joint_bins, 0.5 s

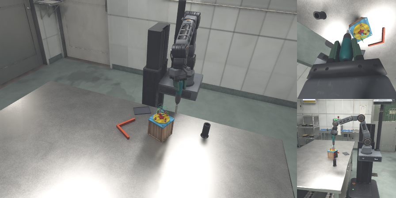R joints 87 11 98 10 62 131, 110 -454 320, 16 -15 -98, -68 -74 0, 30. Torso joints 480. Base. Camera 270 -1441 872, -27 80 -54, 94 35 5

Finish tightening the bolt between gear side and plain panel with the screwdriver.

132 137 130 130 118 122 0 128 128 128 128
